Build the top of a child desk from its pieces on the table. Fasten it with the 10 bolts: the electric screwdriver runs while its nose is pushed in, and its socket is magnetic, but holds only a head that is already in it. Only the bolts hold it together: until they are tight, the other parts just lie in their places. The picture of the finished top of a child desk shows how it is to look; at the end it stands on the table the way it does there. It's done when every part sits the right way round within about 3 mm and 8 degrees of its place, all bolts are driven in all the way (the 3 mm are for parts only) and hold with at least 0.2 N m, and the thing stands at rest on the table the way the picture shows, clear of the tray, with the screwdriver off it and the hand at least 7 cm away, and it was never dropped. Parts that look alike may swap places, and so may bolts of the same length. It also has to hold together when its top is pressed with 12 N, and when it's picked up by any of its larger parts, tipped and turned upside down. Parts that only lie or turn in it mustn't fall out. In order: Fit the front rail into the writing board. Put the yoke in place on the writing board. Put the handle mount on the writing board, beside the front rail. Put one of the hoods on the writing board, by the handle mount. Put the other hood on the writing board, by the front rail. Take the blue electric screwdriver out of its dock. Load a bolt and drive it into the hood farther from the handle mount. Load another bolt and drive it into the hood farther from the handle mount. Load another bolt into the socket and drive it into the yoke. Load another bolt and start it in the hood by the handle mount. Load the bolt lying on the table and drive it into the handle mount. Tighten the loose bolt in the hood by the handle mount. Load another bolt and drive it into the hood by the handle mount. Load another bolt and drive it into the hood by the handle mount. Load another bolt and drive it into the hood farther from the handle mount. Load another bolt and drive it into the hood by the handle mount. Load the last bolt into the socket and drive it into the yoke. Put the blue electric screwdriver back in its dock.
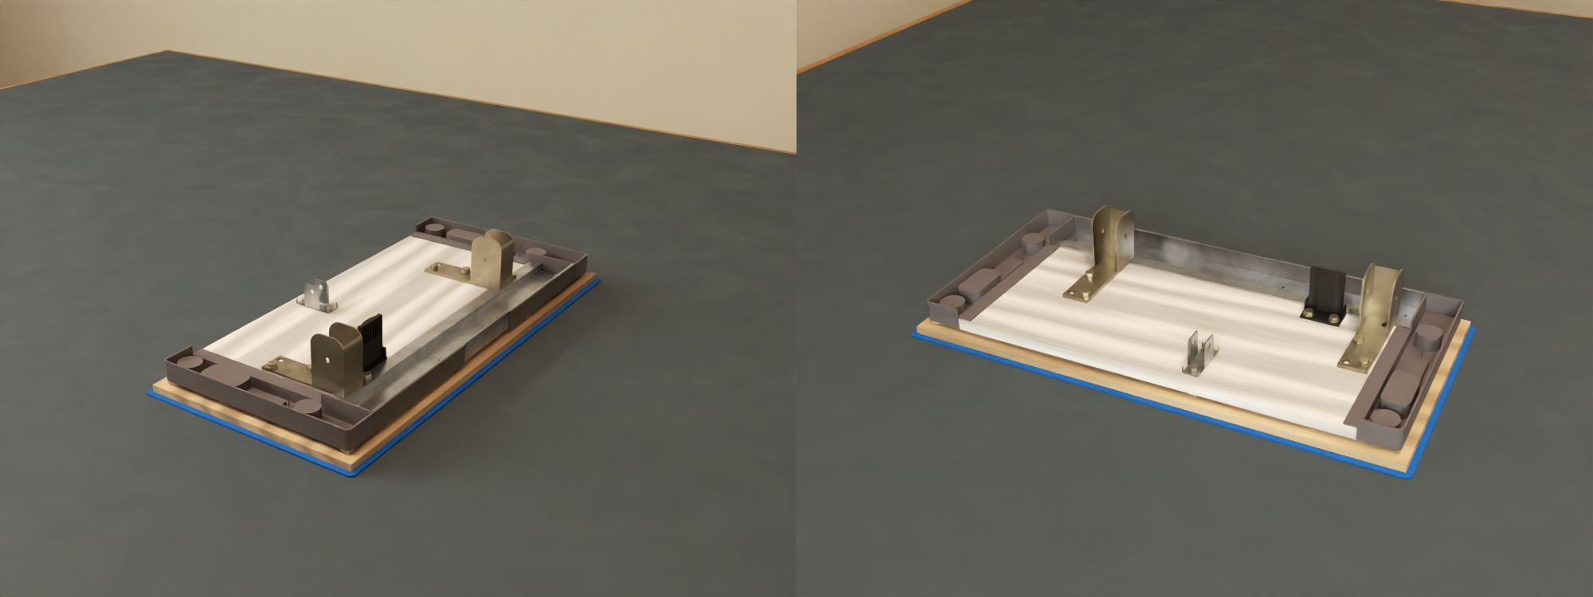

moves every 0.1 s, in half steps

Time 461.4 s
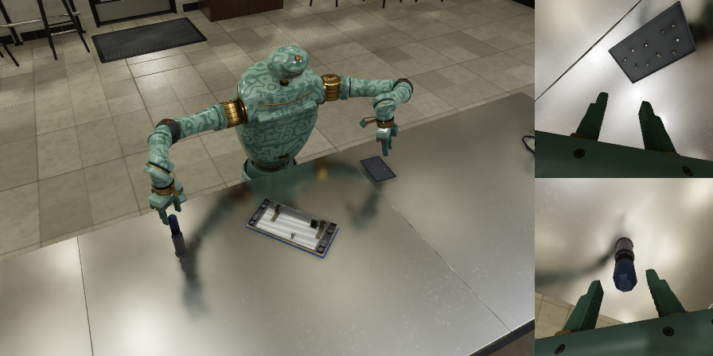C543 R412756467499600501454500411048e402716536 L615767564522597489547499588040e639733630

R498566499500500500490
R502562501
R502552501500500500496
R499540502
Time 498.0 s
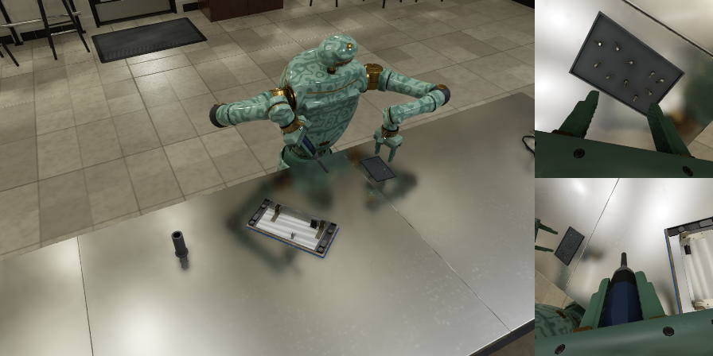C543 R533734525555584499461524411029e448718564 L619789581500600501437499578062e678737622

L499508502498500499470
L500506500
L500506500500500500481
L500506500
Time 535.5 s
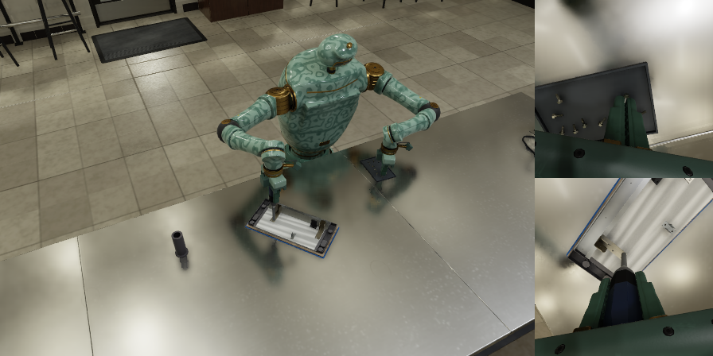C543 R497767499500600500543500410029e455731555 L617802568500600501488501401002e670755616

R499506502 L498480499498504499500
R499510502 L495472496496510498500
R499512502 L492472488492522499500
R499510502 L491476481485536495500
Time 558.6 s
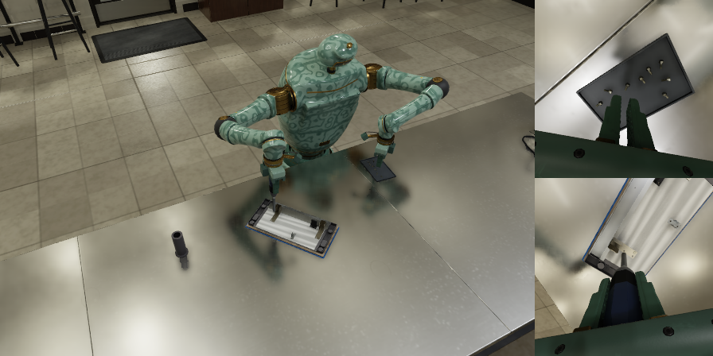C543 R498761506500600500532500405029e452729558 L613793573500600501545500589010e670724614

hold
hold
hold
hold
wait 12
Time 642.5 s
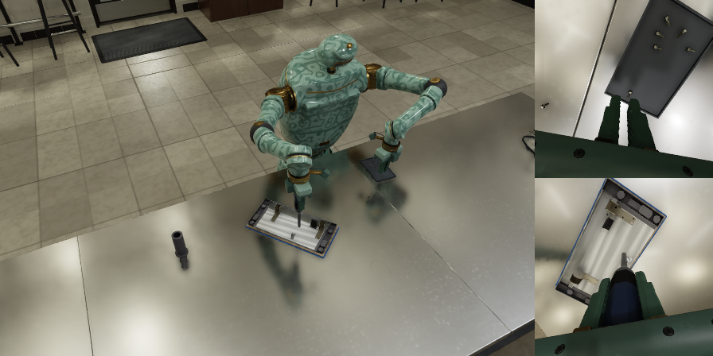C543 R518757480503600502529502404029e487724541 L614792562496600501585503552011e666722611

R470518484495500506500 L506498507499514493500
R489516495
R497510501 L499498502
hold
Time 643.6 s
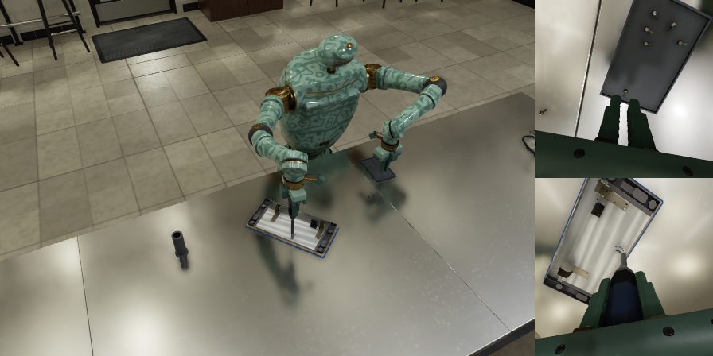C543 R514761478500600500529500404029e486726541 L614792562499600500588500547011e666720611

hold
hold
hold
hold
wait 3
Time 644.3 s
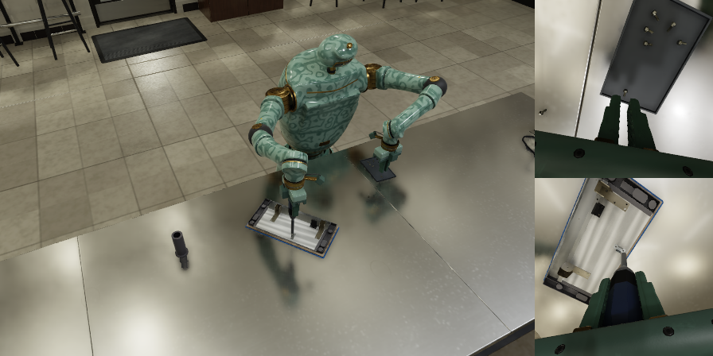C543 R514761478500600500529500404029e486726541 L614792562499600500588500547011e666720611

hold
hold
hold
hold
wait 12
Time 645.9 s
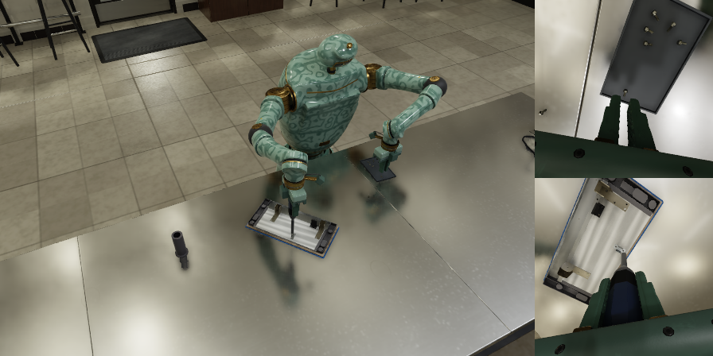C543 R514761478500600500529500404029e486726541 L614792562499600500588500547011e666720611

hold
hold
hold
hold
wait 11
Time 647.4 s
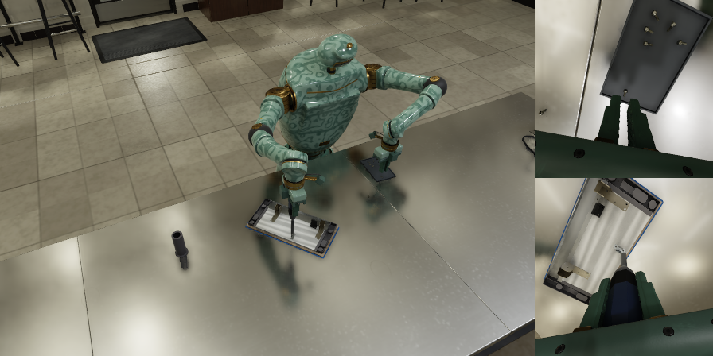C543 R514761478500600500529500404029e486726541 L614792562499600500588500547011e666720611

hold
hold
hold
hold
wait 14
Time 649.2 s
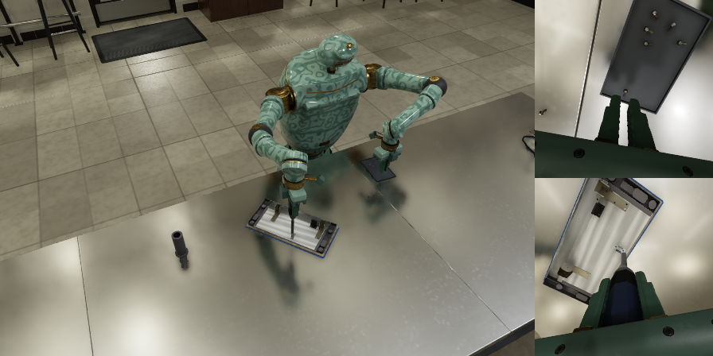C543 R514761478500600500529500404029e486726541 L614792562499600500588500547011e666720611

hold
hold
hold
hold
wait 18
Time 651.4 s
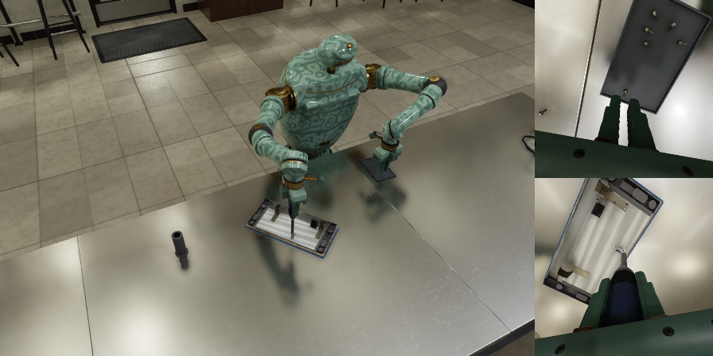C543 R514761478500600500529500404029e486726541 L614792562499600500588500547011e666720611

hold
L501510503
R499498502 L500524504
R498502504 L500534504
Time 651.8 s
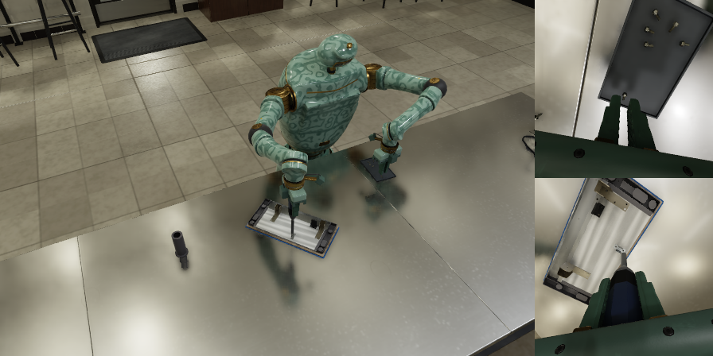C543 R514761478500600500529500404029e486726541 L614796563499600500588500547011e666722611

R498506504 L500536504498502499500
R499512502 L500528504
R499516502 L501514503
R500516504 L500506500
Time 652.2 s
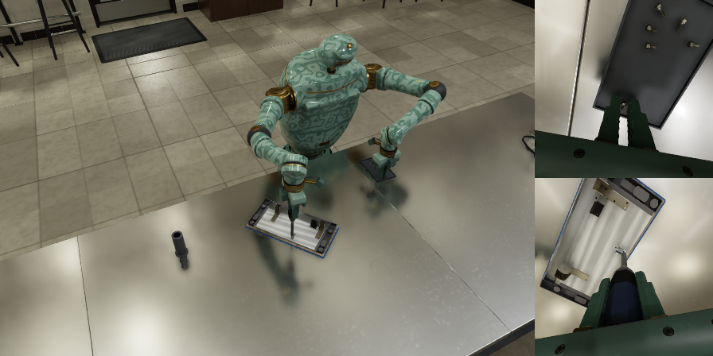C543 R514765478500600500529500404029e484728541 L615801563500600500589500546011e666725610

R500510504 L499502502
R499504502
R499502502 L501500503500500500497
R499502502 L500500500501500498505
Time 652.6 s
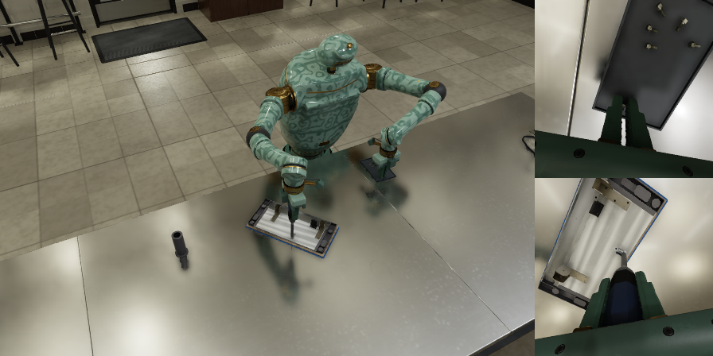C543 R514766478500600500529500404029e483730541 L615802563500600500589500546007e666726610

R499502502
R499502502 L499498502500500500500
L501498503499500502508
R501498503
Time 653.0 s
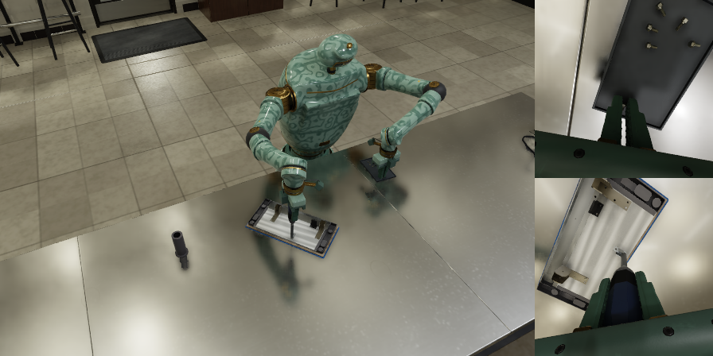C543 R514767478500600500529500404029e483730541 L615801563500600500589500546007e666725610

hold
hold
hold
hold
R499496502
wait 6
R499500502
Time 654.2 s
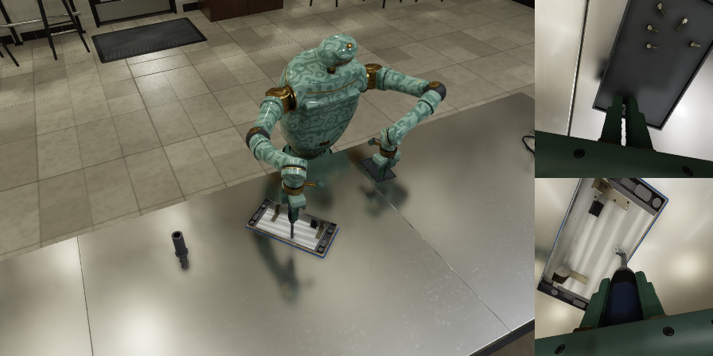C543 R514767478500600500529500404029e483730541 L615801563500600500589500546007e666726610

R501506503 L498498504
R499508502 L496498509
R499510502 L494498513
R499512502 L494498513
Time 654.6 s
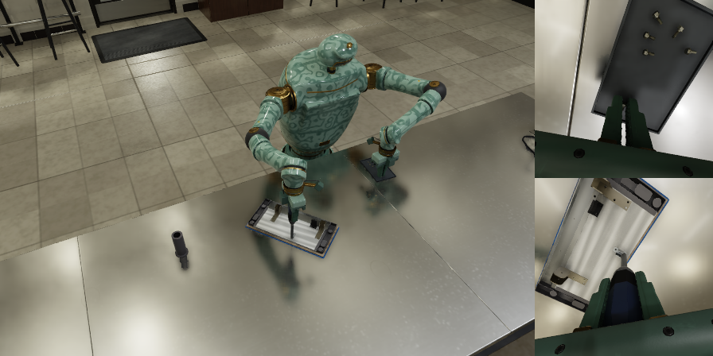C543 R514769478500600500529500404029e482731542 L614801565500600500589500546007e666725610

L496500509500500500515
L498500505500500500504
hold
hold
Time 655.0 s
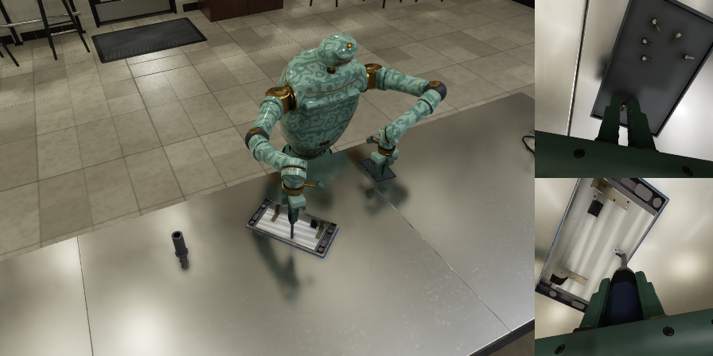C543 R514769478500600499529500404029e482731542 L613801566500600500589500546011e667725611

hold
R500508500
hold
L500496500
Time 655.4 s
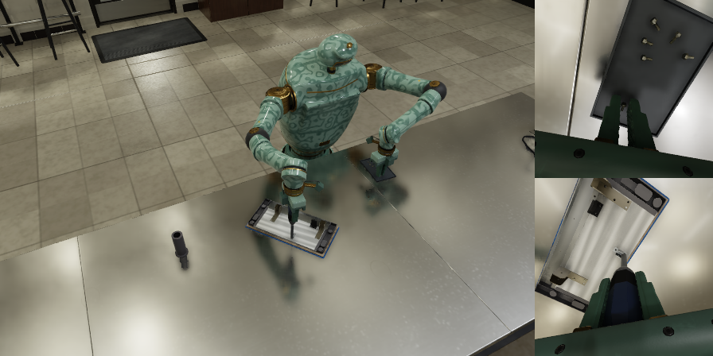C543 R514769478500600500529500404029e483731541 L613801566500600500589500546011e667725611

L500492500
L502490495
L507490490500500500503
L506492487
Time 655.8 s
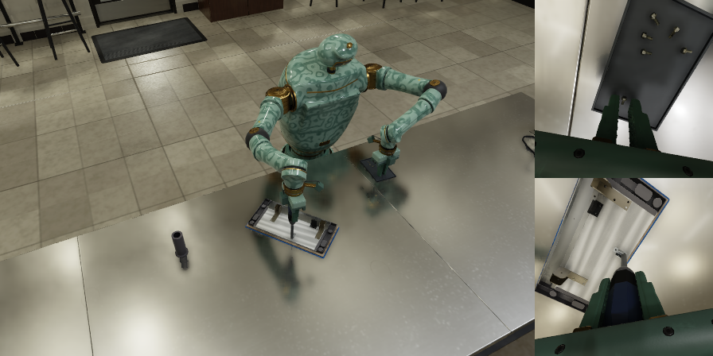C543 R514769478500600500529500404029e483731541 L614800564500600500589500546014e667724611

L506494487500500500496
L504498491
hold
hold
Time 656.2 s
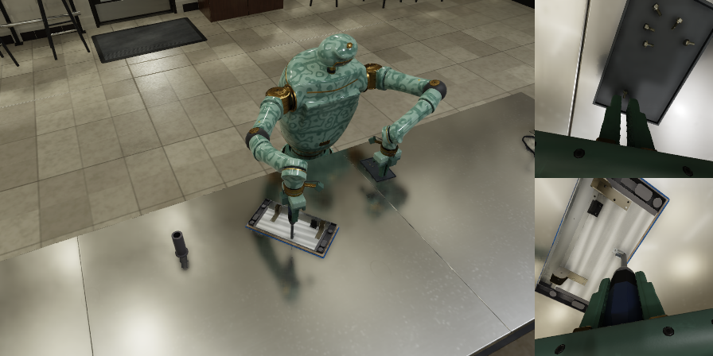C543 R514769478500600500529500404029e483731541 L615799563500600500589500546009e666724610

hold
hold
hold
hold
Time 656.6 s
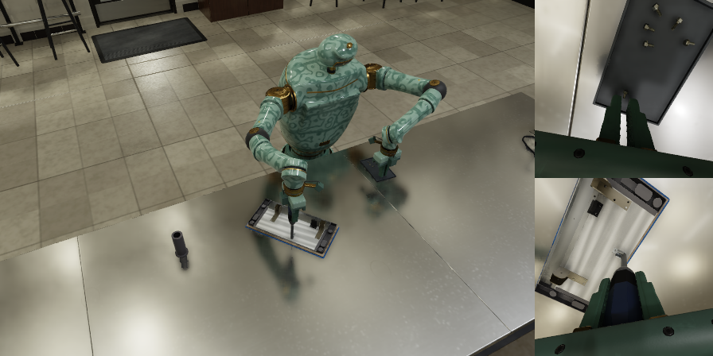C543 R514769478500600500529500404029e483731541 L615799563500600500589500546009e666724610

hold
hold
hold
hold
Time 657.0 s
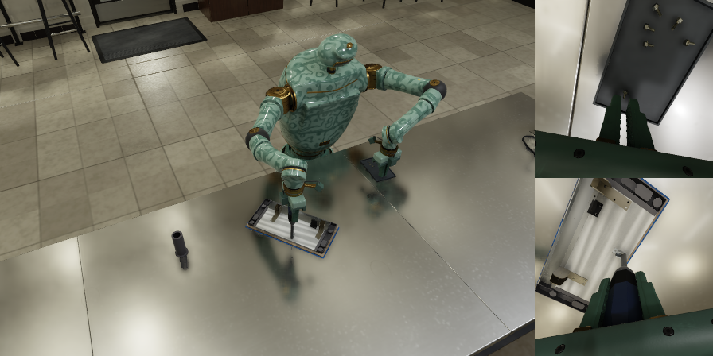C543 R514769478500600500529500404029e483731541 L615799563500600500589500546009e666724610

hold
hold
hold
hold
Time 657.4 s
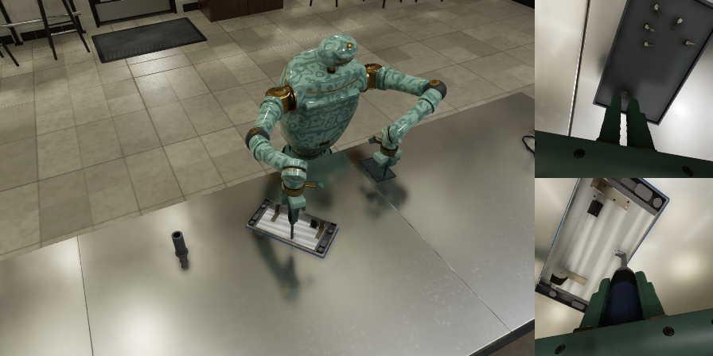C543 R514769478500600500529500404029e483731541 L615799563500600500589500546009e666724610

hold
L498504499501502498500
R499506502 L498510499501504498500
R499508502 L500510500500504500500
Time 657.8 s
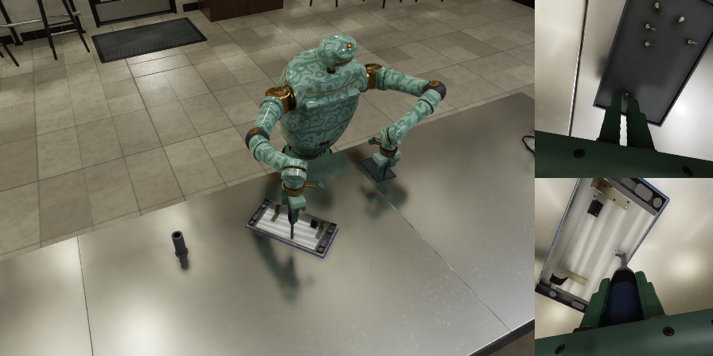C543 R514769478500600500529500404029e483732541 L615801563500600500590499544009e666725610

L502508501
R500508500 L500506500
R500510500
hold
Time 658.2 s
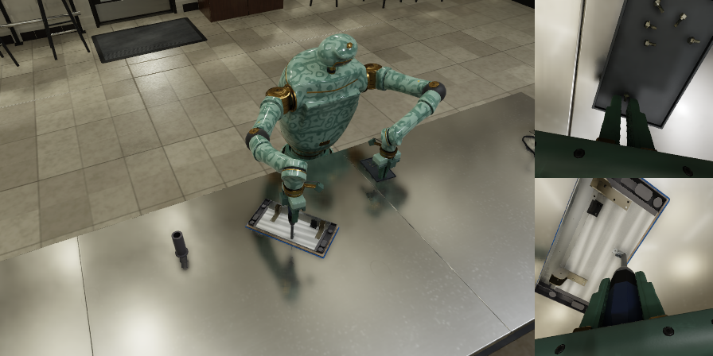C543 R514770478500600500529500404029e483732541 L615802563500600500590500544009e666726610

L499500502
L499500502500500500491
hold
L500500500
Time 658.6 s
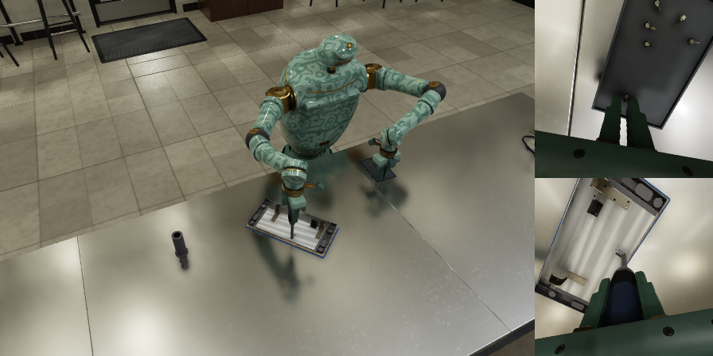C543 R514770478499600500529500404029e483732541 L615802563500600500590500544009e666726610

hold
hold
hold
hold
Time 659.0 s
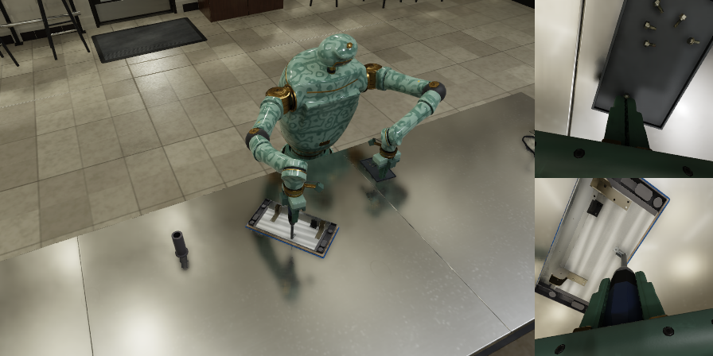C543 R514770478499600500529500404029e483732541 L615802563500600500590500544002e666726610

hold
hold
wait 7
R499502502 L500496500
R499496502 L500490500
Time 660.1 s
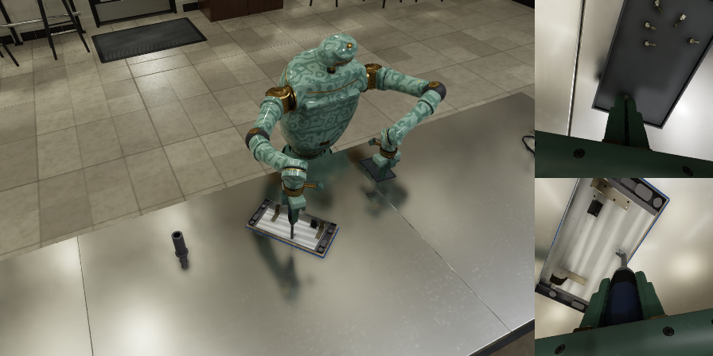C543 R514769478499600500529500404029e483732541 L615801563500600500590500544002e666725610

R499488502 L498484499501494503500
R499478502 L494480495501486507500
R500458504 L488480488502472514500
R500446504 L481482483504456521500
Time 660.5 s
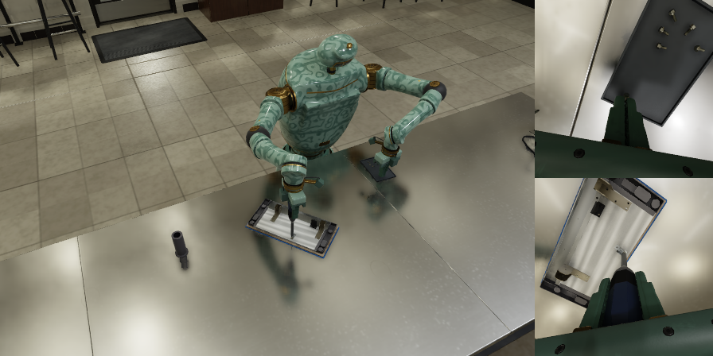C543 R514763478500600500529500404029e483729541 L613797561492600501581506558002e667725610

R504460511 L478488475505444528500
R510478518 L476492470508438532500
R511490520 L473492468507434534500
R509500519 L471490467506432536500
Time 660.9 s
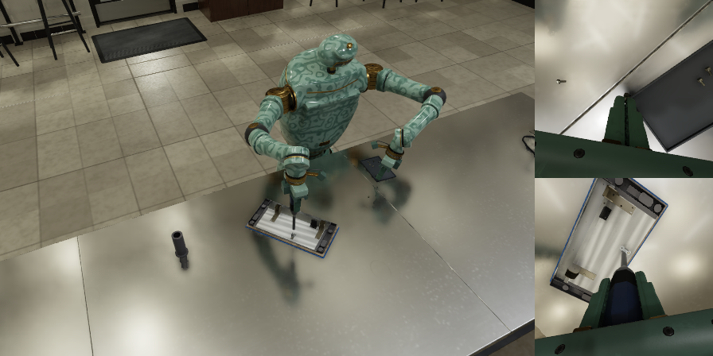C543 R515759481500600500529500404029e482726542 L608796555472596499549515586002e669733612

R505504513 L474490466506434536500
L475490463507432534500
L475488463507432534500
L477488463505432533500
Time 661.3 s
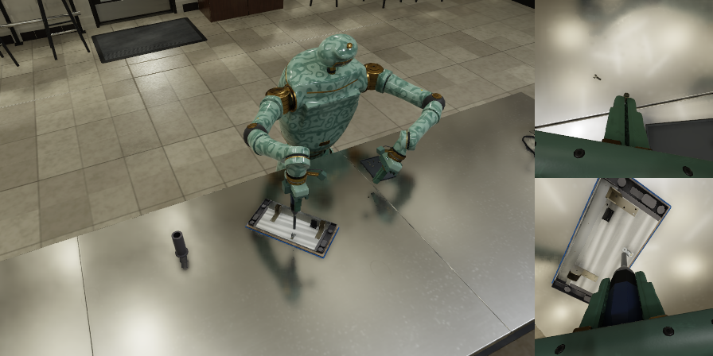C543 R516760482500600500529500404029e481727542 L602793545451586482489515598002e671742614

L477490463505432533500
L478490462505434533500
L482488468505444528500
L486488474503456523500
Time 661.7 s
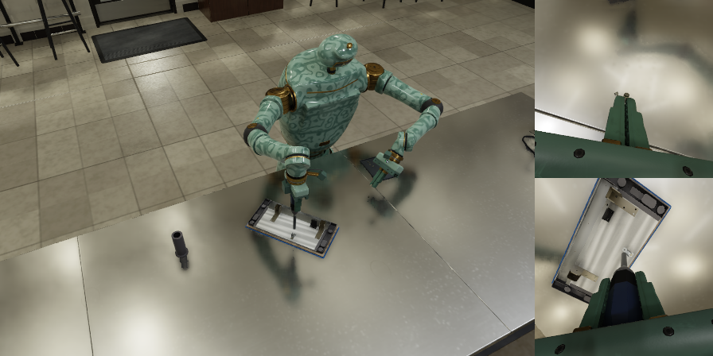C543 R516760482500600500529500404029e481727542 L598791537447575462445503583002e672750616

L488490483500472515500
L491492491499484508500
hold
hold
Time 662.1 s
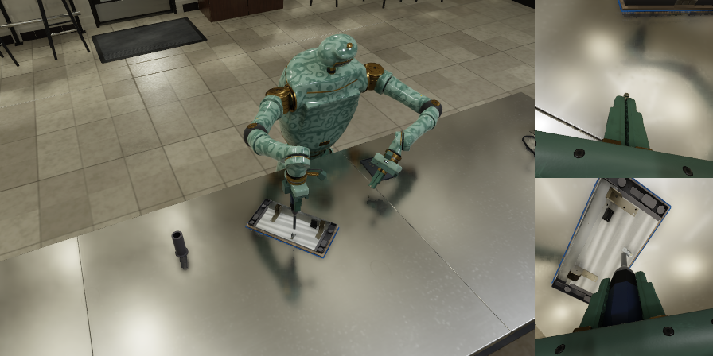C543 R516760482500600500529500404029e481727542 L597790535447572456436500577002e671752616

hold
hold
hold
L500498500
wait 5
R499498502
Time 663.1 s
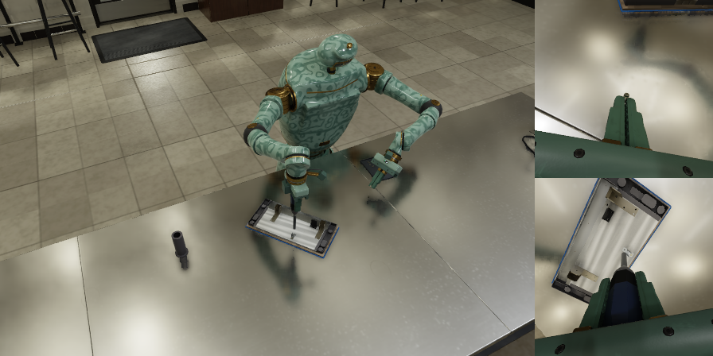C543 R516760482500600500529500404029e481727542 L597790535447572456436500577002e671752616

R501502503
R501508503
R499518502
R497522501
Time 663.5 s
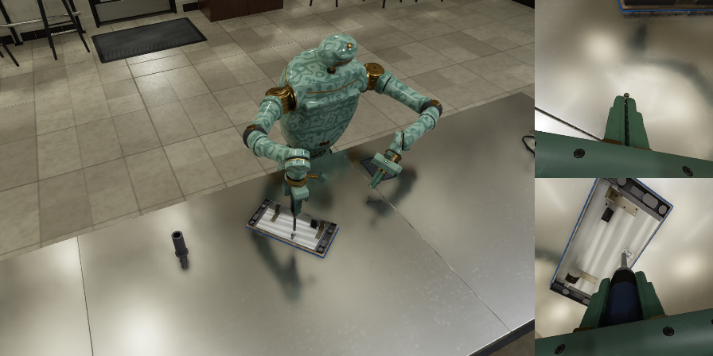C543 R516763483500600500529500404029e480728542 L597790535447572456436500577002e671752616

R497522501
R499518502
R499512502
R500508500
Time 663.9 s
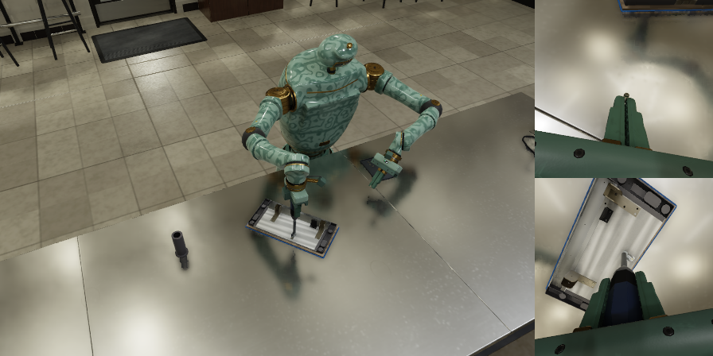C543 R516768482500600500529500404029e479731542 L597790535447572456436500577002e671752616

R500508500
R499508502499500502500
R500510500
R499504502
